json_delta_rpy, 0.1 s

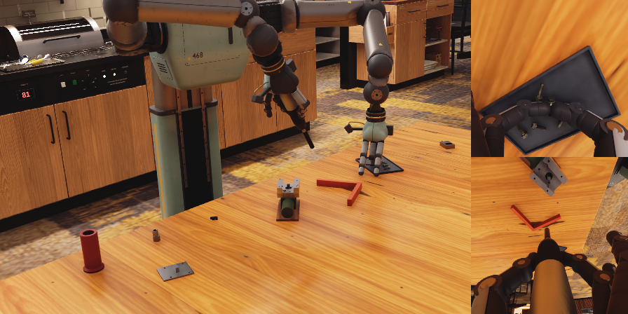R 524 21 261, -13 47 -87, -98 -20 4, 19, tips 0 -20 144, 23 77 145, 0 17 145, -23 78 145. L 430 393 4, 0 0 -100, -58 82 0, 0, tips 0 10 128, 23 -97 134, 0 -6 130, -23 -97 134. Base. Camera 1766 -872 660, -82 47 -32, 51 86 -6

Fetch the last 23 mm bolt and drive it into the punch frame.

{"right": {"grip": 0.03}}
